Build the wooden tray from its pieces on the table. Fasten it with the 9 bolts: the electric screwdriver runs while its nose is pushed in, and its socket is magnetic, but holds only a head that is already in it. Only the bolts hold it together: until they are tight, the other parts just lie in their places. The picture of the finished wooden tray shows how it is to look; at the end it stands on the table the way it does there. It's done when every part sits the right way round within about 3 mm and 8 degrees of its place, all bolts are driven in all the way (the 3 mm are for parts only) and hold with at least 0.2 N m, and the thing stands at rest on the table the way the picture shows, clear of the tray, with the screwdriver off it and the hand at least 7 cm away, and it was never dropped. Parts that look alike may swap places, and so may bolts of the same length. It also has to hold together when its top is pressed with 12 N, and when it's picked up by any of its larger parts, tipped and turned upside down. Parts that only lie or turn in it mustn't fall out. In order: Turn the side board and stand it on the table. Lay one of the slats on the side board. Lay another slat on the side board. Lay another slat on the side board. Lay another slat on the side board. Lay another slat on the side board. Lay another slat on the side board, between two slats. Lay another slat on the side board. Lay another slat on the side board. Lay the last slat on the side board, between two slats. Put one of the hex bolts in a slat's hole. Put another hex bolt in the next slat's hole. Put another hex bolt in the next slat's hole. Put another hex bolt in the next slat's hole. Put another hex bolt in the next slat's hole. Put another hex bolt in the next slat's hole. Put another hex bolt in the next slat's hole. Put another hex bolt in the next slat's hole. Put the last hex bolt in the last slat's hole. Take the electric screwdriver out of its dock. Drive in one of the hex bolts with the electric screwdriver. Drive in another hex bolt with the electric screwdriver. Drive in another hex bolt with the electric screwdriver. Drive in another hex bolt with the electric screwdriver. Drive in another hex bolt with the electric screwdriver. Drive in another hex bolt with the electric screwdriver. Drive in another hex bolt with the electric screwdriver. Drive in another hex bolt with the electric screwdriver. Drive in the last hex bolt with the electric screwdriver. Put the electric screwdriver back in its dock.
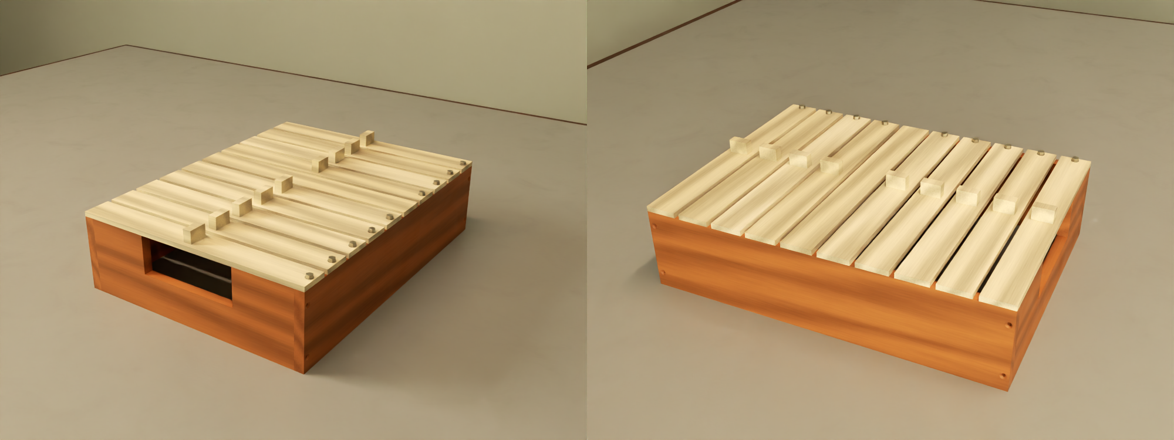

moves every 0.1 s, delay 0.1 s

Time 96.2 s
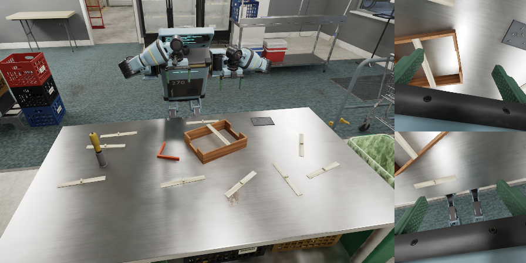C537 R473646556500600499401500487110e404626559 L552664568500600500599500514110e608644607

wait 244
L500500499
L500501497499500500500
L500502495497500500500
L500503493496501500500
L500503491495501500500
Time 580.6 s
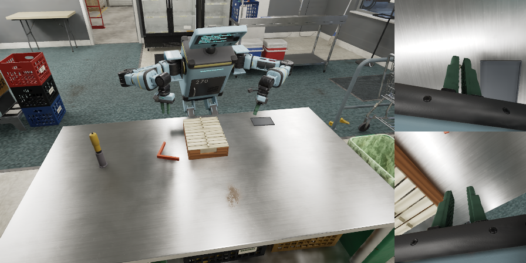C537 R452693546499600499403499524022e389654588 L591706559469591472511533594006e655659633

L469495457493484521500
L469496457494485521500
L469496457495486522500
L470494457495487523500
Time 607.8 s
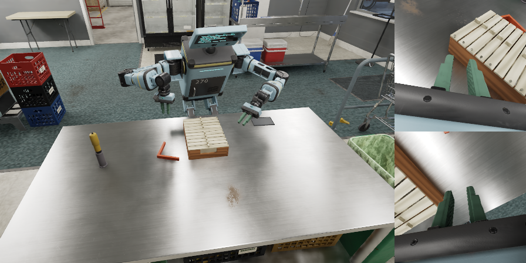C537 R452693546499600499403499524022e389654588 L568697528439555442431500573022e647667621

L534499545516501484500
L534498546516500484500
L534499546515501484500
L534498545515501484500
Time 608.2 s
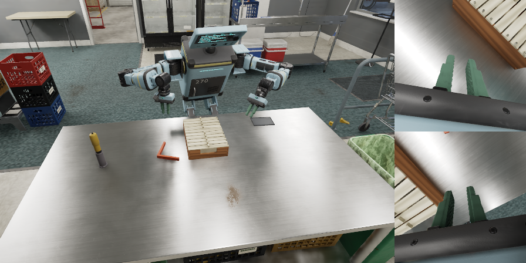C537 R452693546499600499403499524022e389653589 L583696548455579457431501573020e655657632

L534498545516501484500
L535497545516501484500e507482518
Re500501500 L535497545516501484500
L535496546516500484500
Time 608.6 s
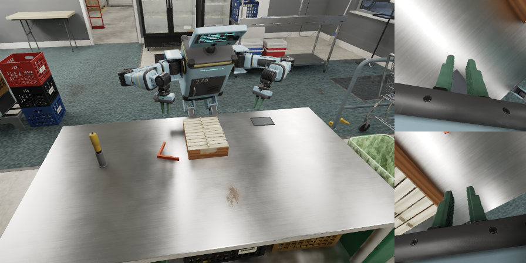C537 R452693546499600499403500524022e389653589 L598695567476594477432501573020e658650641

L534495544516500485500
L531494539514501486500
L526496532511501489500
L518497521508501492500
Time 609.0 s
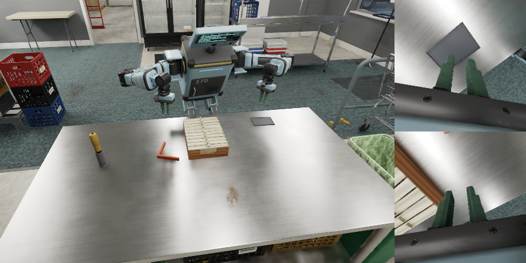C537 R452693546499600499403499524022e389654588 L612693584495600495431500573020e660647648

L510498512505501495500
L504499505
hold
L500500500501500500500
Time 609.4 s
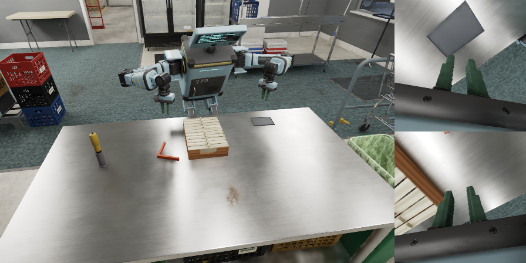C537 R452693546499600499403499524022e389654588 L614693588500600499432500573020e661647649

hold
hold
hold
B500499499
B502497495
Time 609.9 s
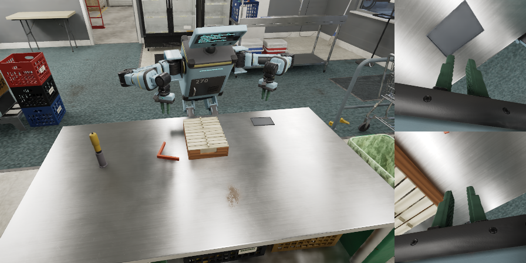C537 R452693547499600499403499524022e389654589 L614693588500600500432500573020e660647648

B505494489
B508489483
B510485476
B512481470
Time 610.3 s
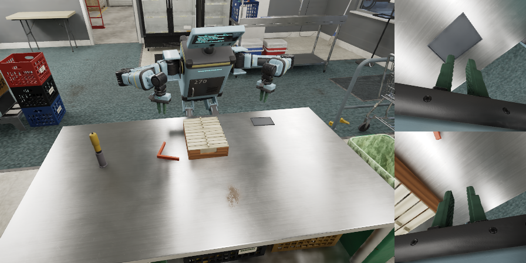C537 R442693546499600499404499529022e381654591 L607693579500600500436500577020e656647637

B514478464
B517475460
B519472455
B520469450
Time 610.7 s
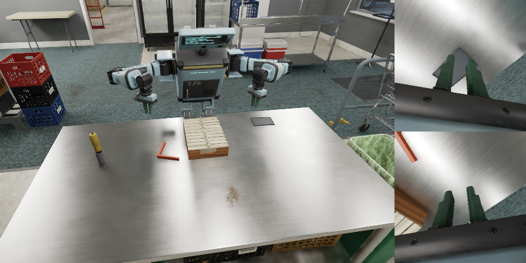C537 R419693546499600499409499540022e364654598 L586693558500600500446500584020e642647610

B521466447
B522464444
B523463441
B523463440
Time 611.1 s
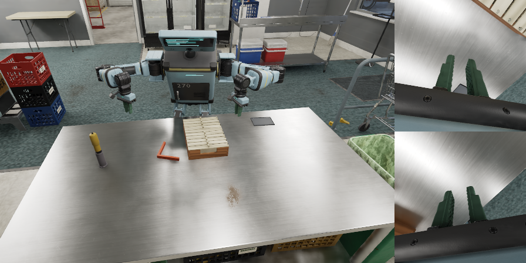C537 R385693551499600499417499556022e341654612 L552693534500600500461500592020e617647576

B524462439
B524461438
B524461438
B524462440
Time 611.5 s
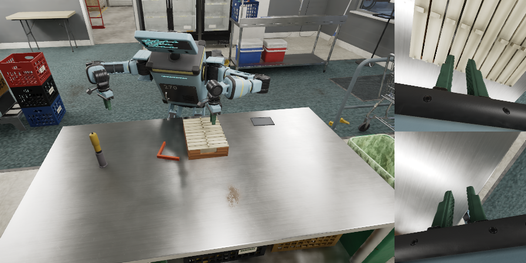C537 R351693563499600499429499570022e319654632 L511693515500600501479499598020e583647544

B523463441
B522464443
B521466446
B520469450
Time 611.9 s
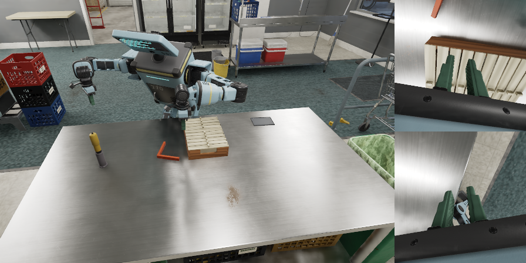C537 R321693581499600500442500582022e302654653 L471693505500600500497500600020e546647520

B519471454
B517474459
B515478464
B513481469
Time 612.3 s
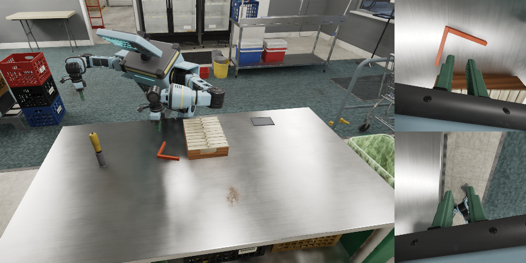C537 R302693596499600500454500589022e292654671 L440693502500600500510500600020e517647507

B510485475
B507489481
B505493488
B503496495
